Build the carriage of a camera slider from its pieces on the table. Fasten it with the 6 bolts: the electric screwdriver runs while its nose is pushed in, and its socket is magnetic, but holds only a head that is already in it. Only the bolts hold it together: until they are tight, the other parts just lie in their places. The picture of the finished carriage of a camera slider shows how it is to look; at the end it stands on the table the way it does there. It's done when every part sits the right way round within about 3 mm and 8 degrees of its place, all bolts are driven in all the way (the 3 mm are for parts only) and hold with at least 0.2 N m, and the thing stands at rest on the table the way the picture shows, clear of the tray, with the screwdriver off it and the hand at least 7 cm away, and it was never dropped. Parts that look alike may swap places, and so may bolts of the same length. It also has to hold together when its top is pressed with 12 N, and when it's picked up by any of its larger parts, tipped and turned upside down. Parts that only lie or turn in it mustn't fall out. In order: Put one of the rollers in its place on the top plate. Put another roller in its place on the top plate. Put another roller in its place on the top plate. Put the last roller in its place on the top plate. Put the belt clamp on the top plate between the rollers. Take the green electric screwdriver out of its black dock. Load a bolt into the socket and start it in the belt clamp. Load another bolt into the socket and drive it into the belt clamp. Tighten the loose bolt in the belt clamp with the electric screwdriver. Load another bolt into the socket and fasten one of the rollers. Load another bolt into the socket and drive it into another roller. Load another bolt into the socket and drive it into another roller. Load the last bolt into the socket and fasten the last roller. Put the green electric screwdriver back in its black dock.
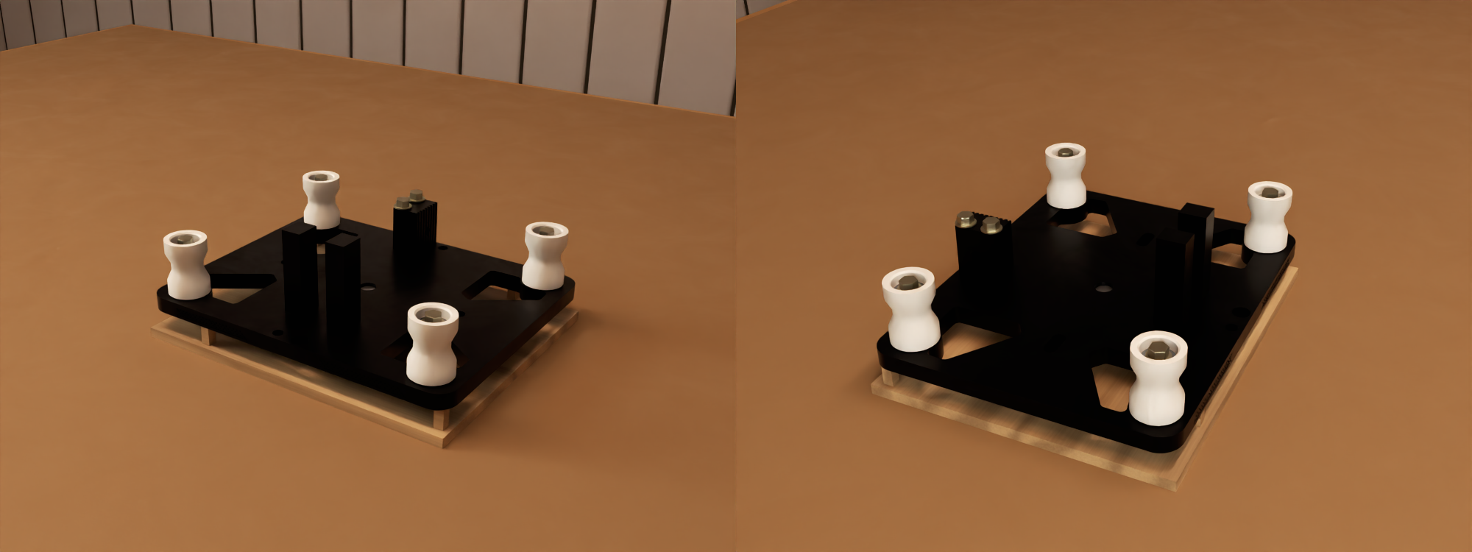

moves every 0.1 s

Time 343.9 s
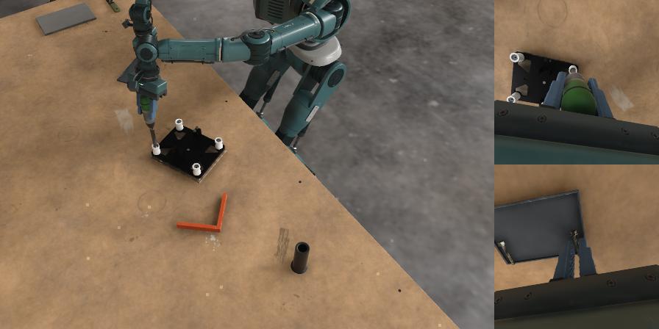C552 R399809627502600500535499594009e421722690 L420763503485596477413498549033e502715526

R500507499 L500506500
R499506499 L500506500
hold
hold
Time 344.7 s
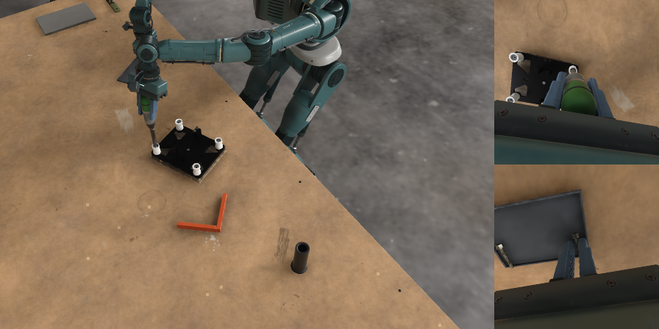C552 R398811626502600500535499594009e420723688 L420763503485596477413498549033e502715526

R499502498
R500503499
R500503500
R500502500 L500506500
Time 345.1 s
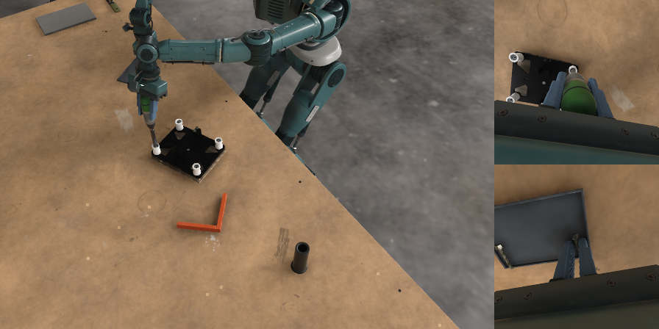C552 R398812626502600500535499594009e420723688 L420763503485596477413498549033e502715526

R500502500
hold
R499501500500500500491
hold
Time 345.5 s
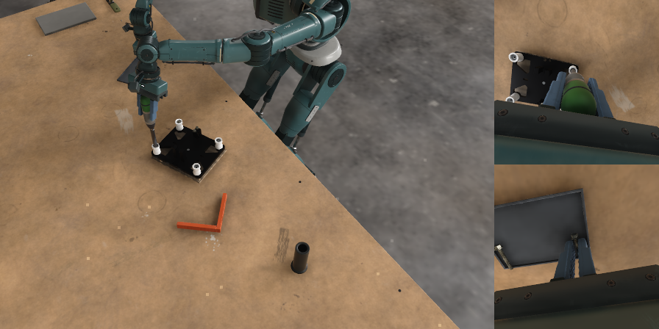C552 R398812626502600500535499594005e420723688 L420764503485596477413498549033e502716526

L499505499
R500501500
hold
hold
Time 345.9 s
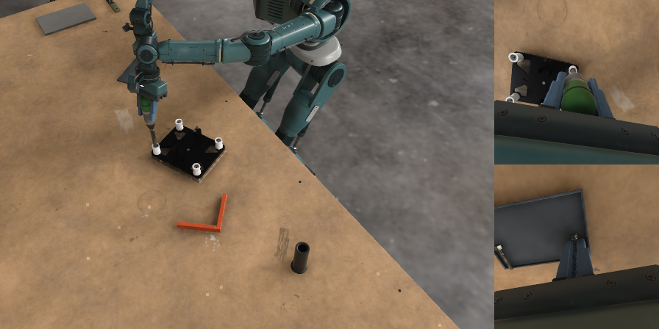C552 R398812626501600500535500594004e420723688 L420764503485596477413498549033e502716526

L500505500
hold
hold
L500505499
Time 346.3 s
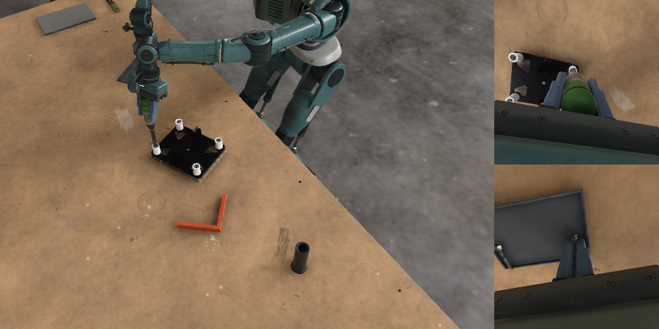C552 R398812626501600500535500594004e420723688 L420764503485596477413498549033e502716526

hold
hold
L499505499
hold
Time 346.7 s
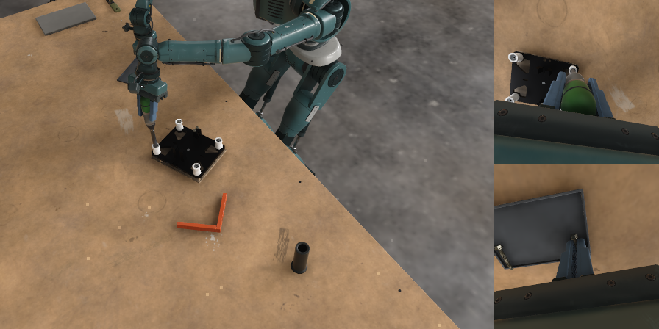C552 R398812626501600500535500594004e420723688 L420764503485596477413498549033e502716526

L499505500
L500505500
L500506500
hold
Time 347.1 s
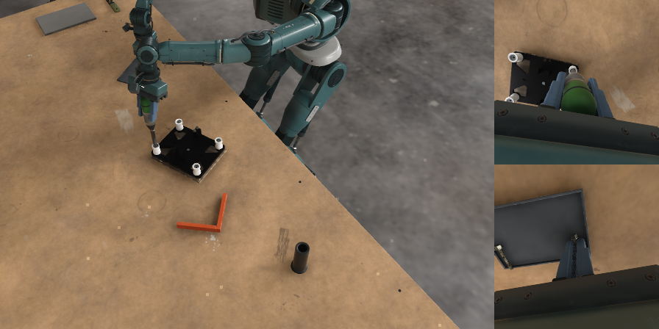C552 R398812626501600500535500594004e420723688 L420765503485596477413498549033e502716526

hold
hold
hold
hold
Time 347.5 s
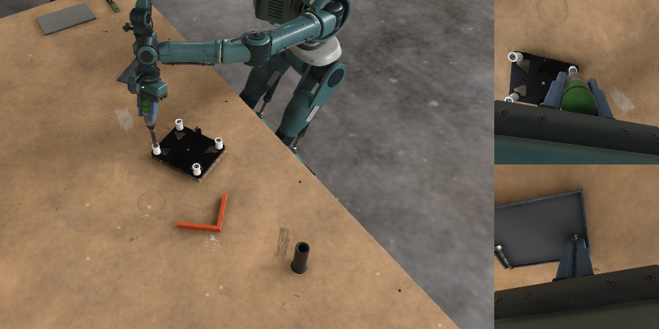C552 R398812626502600500535499594004e420723688 L420765503485596477412498548033e502716526

hold
hold
hold
hold
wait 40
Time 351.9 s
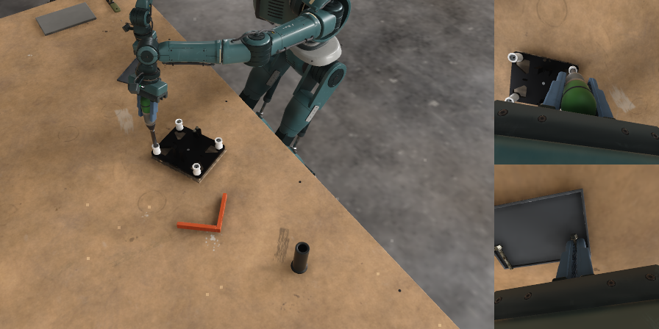C552 R398812626502600500535500594004e420723688 L420765503485596477413498549033e502716526

hold
hold
hold
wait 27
R500499500
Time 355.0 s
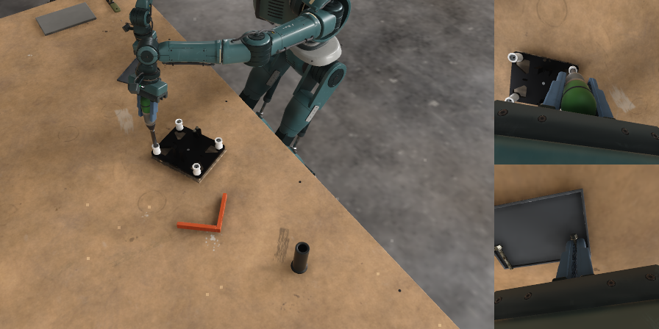C552 R398812626502600500535500594004e420723688 L420765503485596477413498549033e502716526

R500496500 L500504500
R500490498499499500500 L500502500
R500485496498497499500 L500500500
R503482493496493498500 L499497500
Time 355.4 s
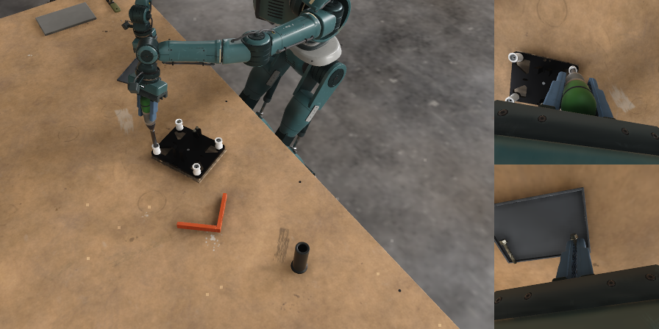C552 R399808625502600499533501594004e420722689 L420764503485596477413498549033e502716526

R507482488493488497500 L499494500
R511484482489482496500 L500490501
R515487475484477496500 L502484503
R517490471481473497500 L503483507
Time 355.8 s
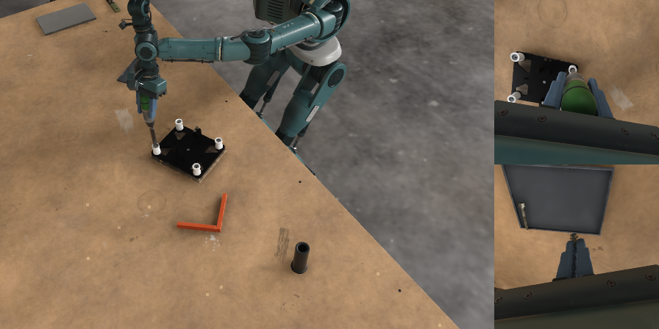C552 R403801617509598484509515598004e421722692 L420761504485596477413498549033e502714527

R517492469479471498500 L503484509
R517492469477471499500 L504483515
R518492469476472501500 L507482522
R518492469475473504500 L508482527
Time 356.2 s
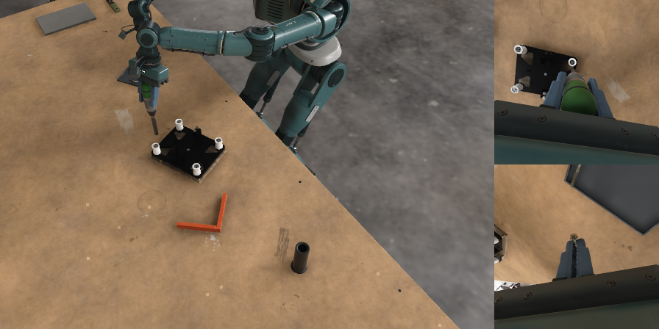C552 R410798604523589460469545584004e422728694 L422754510485596477413498549033e504710525

R518492469474474506500 L509484530
R518492470473475507500 L510485533
R517491470472476508500 L511485535
R517490469472478510500 L511485537
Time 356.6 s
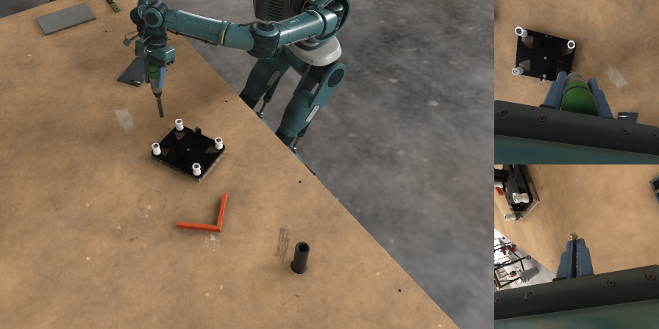C552 R417795590534572439439566544004e422737693 L426747524485596477413498549033e507706524

R517490469471480512500 L511485537
R517490470470482513500 L512486537
R517489470469484514500e507531490 L511486537
R516489470469486515500 L510488535
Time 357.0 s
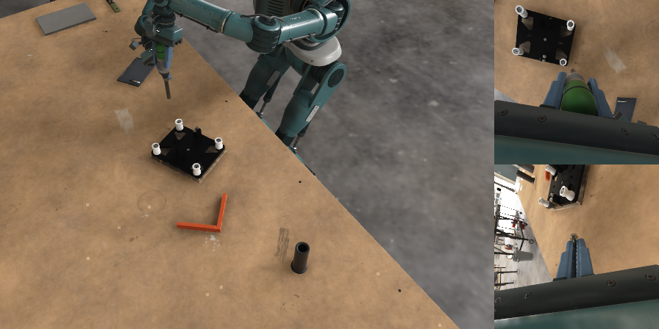C552 R424790576542548423421562496004e425749690 L431741540485596477413498549033e507702525

R517489471468488516500 L510491532
R516490472468490516500 L509493526
R516490472468493517500 L507496522
R514491475471495516500 L504500517
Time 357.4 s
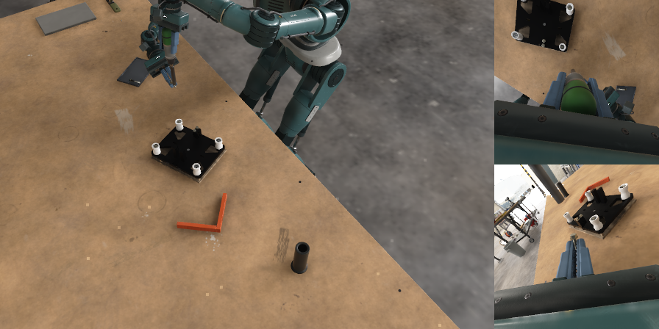C552 R431785564546520414413531461004e431766682 L435739552485596477413498549033e506700527

R512493480476497513500 L503502512
R509495486482498510500 L502503507
R506496490487499507500 L501504503
R503497495493500504500 L500504502
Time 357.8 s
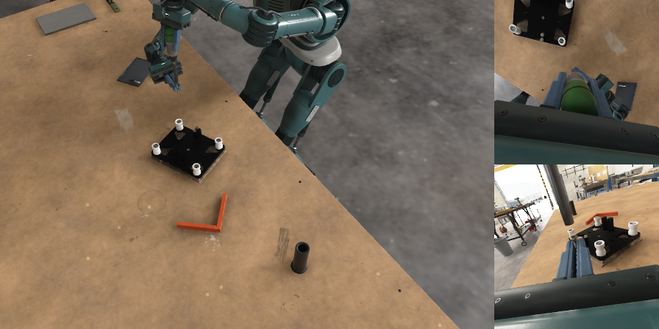C552 R435782557548502412412505452004e438776675 L435740555485596478413498549033e505700528

L500503501
L500502501
R500500500500500500500
hold
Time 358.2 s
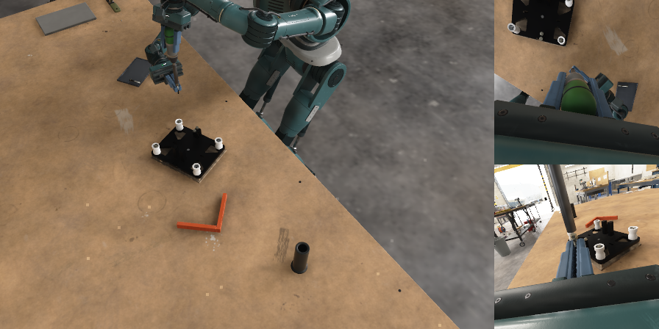C552 R436782557547500412412502453004e438776675 L435742556485596478413498549033e505701528

hold
hold
hold
hold
hold
hold
hold
hold
hold
hold
hold
hold
L500499500
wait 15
L500500500
L500501499
L500502499
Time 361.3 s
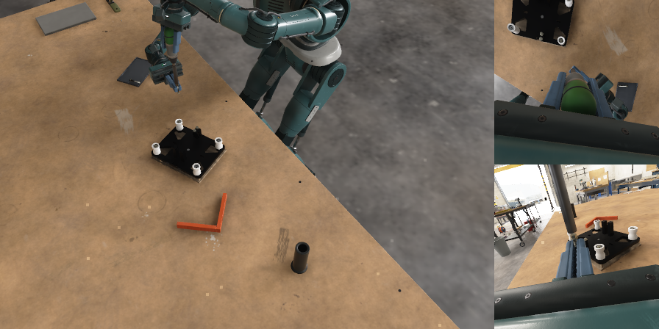C552 R436782557547500412412503453004e438776674 L435742555485596478413498549033e505701528

L500502499
L501503500
L501503500
hold
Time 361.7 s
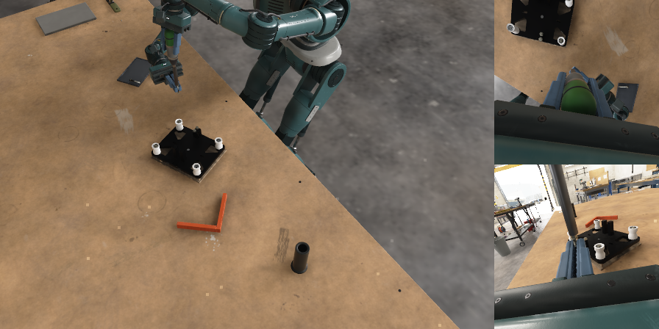C552 R436782557547501412412503453004e438776675 L435743555485596478413497549033e505702527

L500502501500503499500
L499502502500515500500
L498502503500528500500
L499501502500533500500
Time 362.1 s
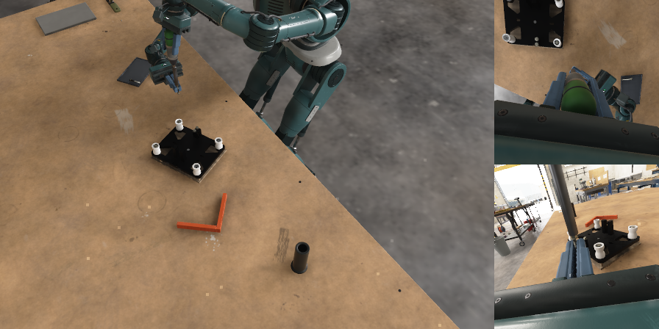C552 R436782557547501412412503453004e438776675 L435743556480596481425498566033e506703525

L500502502500534499500
L500502501501534499500
L499501500501534499500
L499501501500534500500
